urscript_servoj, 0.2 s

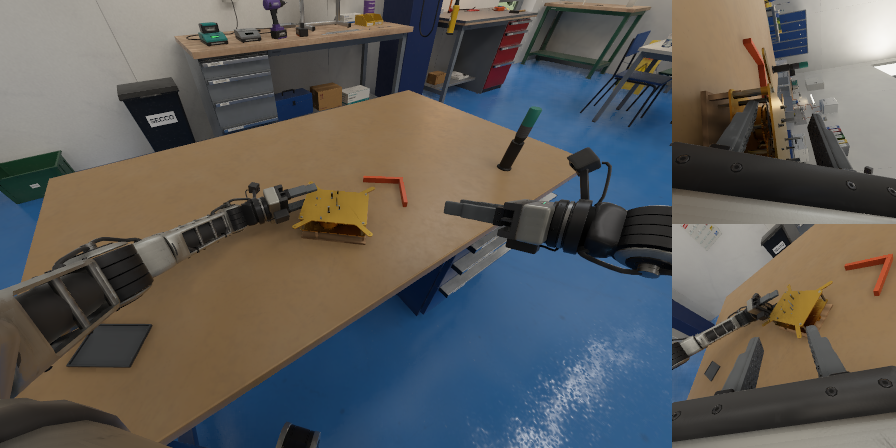R joints 117 56 -141 116 -118 -13 -128, 476 -107 231, 47 81 -34, 71 -58 -40, 50. L joints 43 34 -57 44 -7 50 125, 627 214 80, 65 -76 0, -29 -24 93, 58. Torso joints 392. Base. Head 14 45. Camera 119 19 508, 69 17 -71, 24 -97 0
servoj([2.0344, 0.9808, -2.4535, 2.0326, -2.0583, -0.2211, -2.2371]) # right
rq_move(138) # right
servoj([0.7554, 0.5937, -0.9881, 0.7596, -0.1140, 0.8769, 2.1874]) # left
rq_move(120) # left
set_torso([0.392])
set_base([0.000, 0.000, 0.0000])
set_head([0.2390, 0.7858])

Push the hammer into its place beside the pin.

servoj([0.7597, 0.5872, -0.9892, 0.7499, -0.1151, 0.8794, 2.1875]) # left
set_base([0.000, 0.000, -0.0001])
